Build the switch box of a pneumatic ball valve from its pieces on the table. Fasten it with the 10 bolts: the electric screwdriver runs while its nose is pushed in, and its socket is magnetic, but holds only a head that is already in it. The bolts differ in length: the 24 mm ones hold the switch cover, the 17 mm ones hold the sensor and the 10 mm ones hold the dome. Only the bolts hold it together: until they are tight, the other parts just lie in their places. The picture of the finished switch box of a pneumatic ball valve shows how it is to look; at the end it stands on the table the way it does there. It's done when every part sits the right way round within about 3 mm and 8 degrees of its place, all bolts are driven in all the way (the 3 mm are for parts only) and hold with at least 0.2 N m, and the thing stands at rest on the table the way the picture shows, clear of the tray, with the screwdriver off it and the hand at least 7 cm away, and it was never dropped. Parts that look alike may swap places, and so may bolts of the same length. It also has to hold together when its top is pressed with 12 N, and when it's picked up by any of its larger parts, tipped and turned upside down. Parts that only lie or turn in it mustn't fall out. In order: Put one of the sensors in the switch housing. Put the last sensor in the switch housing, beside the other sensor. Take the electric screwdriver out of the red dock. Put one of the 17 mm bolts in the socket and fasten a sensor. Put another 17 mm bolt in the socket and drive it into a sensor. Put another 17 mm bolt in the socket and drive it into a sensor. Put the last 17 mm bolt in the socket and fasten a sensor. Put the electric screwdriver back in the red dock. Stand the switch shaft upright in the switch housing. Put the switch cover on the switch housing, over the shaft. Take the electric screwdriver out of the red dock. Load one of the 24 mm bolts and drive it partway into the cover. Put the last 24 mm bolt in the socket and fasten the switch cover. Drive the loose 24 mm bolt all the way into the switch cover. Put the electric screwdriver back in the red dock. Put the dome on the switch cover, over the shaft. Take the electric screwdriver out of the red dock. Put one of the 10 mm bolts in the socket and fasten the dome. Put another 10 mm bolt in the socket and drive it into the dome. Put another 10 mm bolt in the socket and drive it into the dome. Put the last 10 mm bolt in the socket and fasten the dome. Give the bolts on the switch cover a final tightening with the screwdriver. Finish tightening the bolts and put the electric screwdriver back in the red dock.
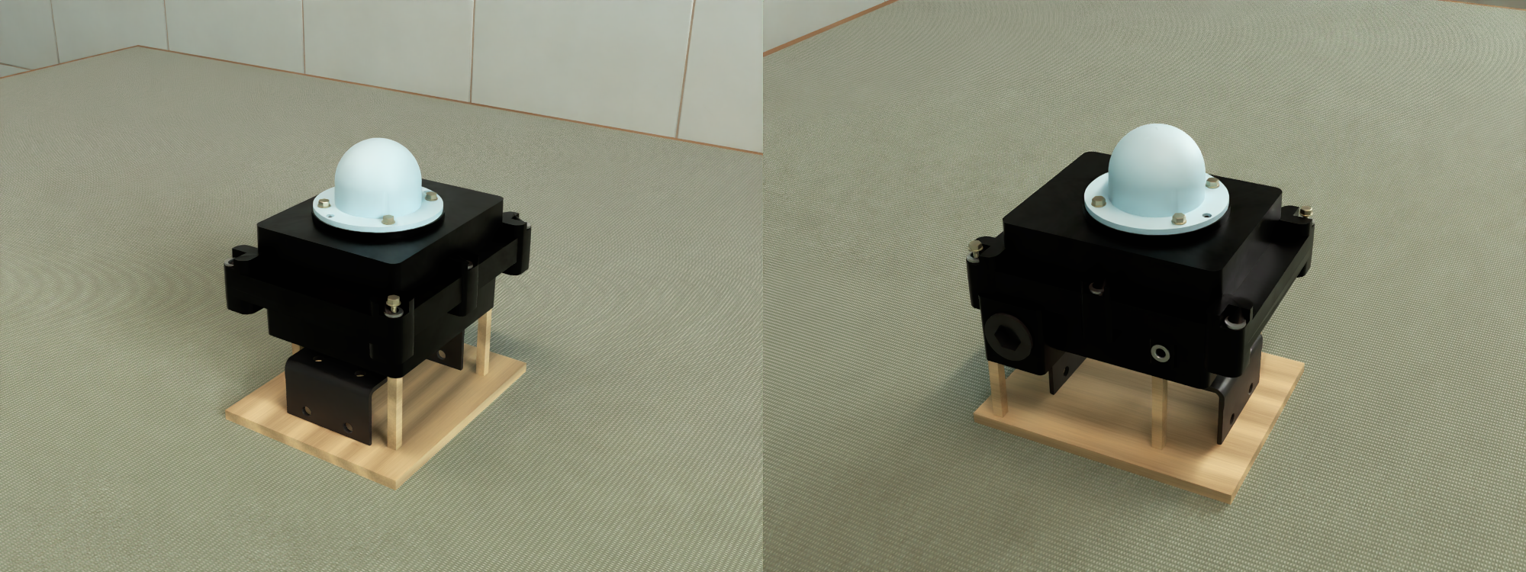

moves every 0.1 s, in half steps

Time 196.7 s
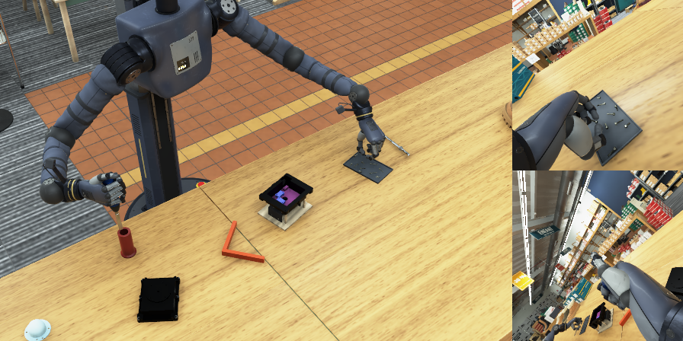C542 R406778559584489554553489416000t566594579i522540578m505534572r489533571l471546577e336803630 L592844651489598486445506583002t518465606i518441608m506456575r490460566l479461560e531796738

L488502461497534499500
L492510464496530497500
L497520475496522497500
L499528489
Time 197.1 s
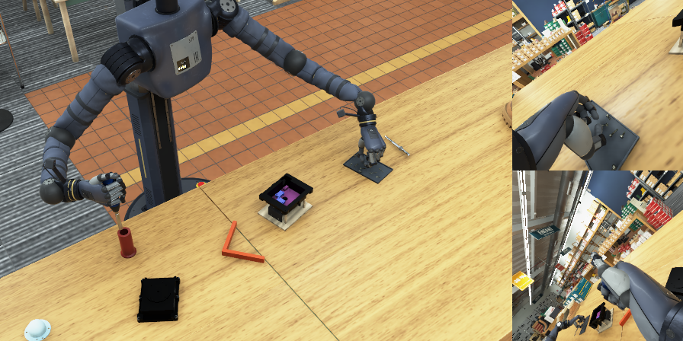C542 R406778559584489554553489416000t566594579i522540578m505534572r489533571l471546577e336803630 L590847644487598486462508592002t518465606i518441608m506456575r490460566l479461560e532794727

L499522498
L498510501500500500500
hold
hold
hold
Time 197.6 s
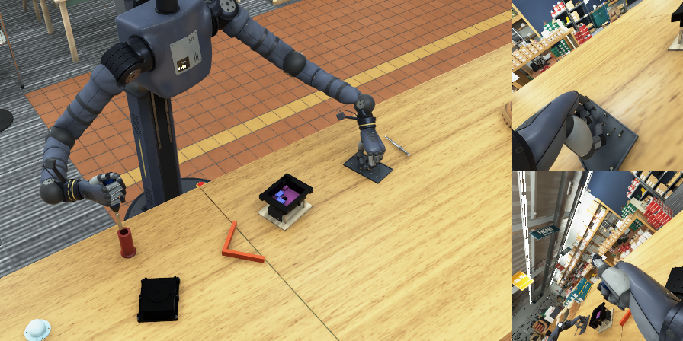C542 R406778559584489554553489416000t566594579i522540578m505534572r489533571l471546577e336803630 L590849644488598486462509592002t518465606i518441608m506456575r490460566l479461560e531794726

L501500502
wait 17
L500504500
L500510500498498501500
L502514499
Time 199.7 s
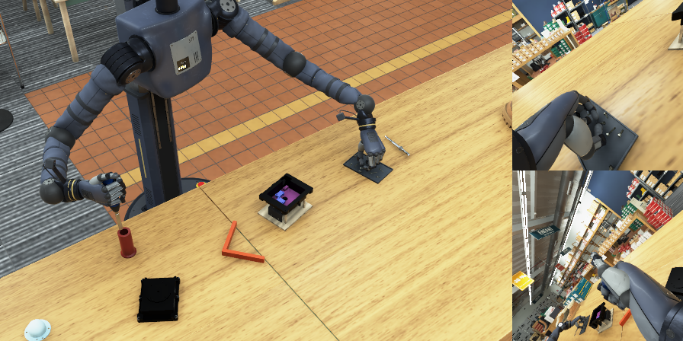C542 R406778559584489554553489416000t566594579i522540578m505534572r489533571l471546577e336803630 L590850644487598485462509592002t518465606i518441608m506456575r490460566l479461560e531794726

L502516499500498500500
L502510499
L500508500
hold
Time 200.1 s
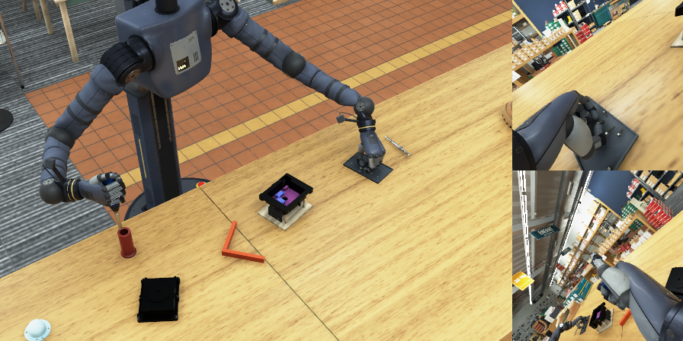C542 R406778559584489554553489416000t566594579i522540578m505534572r489533571l471546577e336803630 L591852644488598485461509592002t518465606i518441608m506456575r490460566l479461560e531794724

Lt499501501i500501500
hold
Lt500498499i500503498m500500498r500499498l500500498
Lt500495498i501505497m500500497r500500497l501500497
Lm500500497
Lm500500497r500500497l501499497
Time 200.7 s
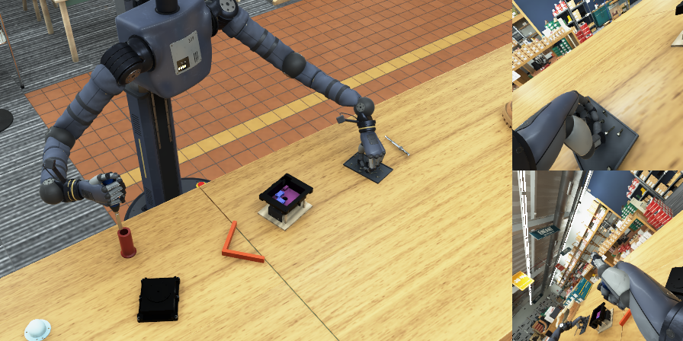C542 R406778559584489554553489416000t566594579i522540578m505534572r489533571l471546577e336803630 L591852644488598485461509592000t518461603i519445605m506456572r490460564l479461557e531794724

Li500502500m500500497r500500497
L498502501t500499501m500500497r500500497l500500498
Li500502500m500500497r500500497l500500498
Lt500498501i500502500m500500497l500500498
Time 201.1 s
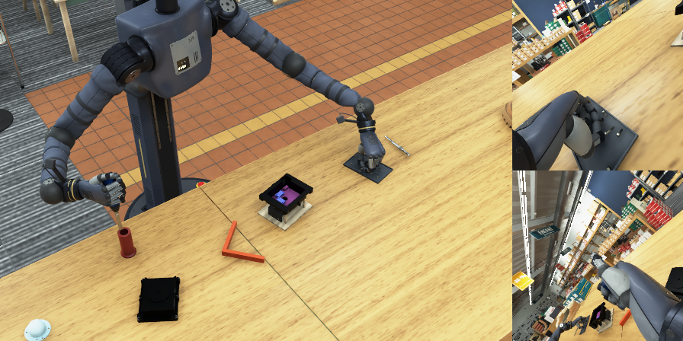C542 R406778559584489554553489416000t566594579i522540578m505534572r489533571l471546577e336803630 L591852644488598485461509592000t518460604i519446606m506456568r490460560l479461555e530795724

Lt500498500i500503499m500500497r500499497l500499498
Lm500500497l500499498
Lt501497500i501504499m500500497
Lm500499498r499499499l500499499
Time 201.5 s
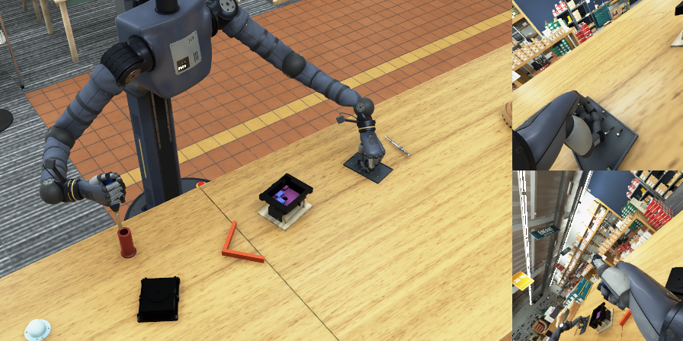C542 R406778559584489554553489416000t566594579i522540578m505534572r489533571l471546577e336803630 L591852644488598485461509592000t518460604i519446606m507456564r491459557l479459552e531795724

Lt501497499m500499498r499499499l500499499
hold
L501504502r500499499
hold
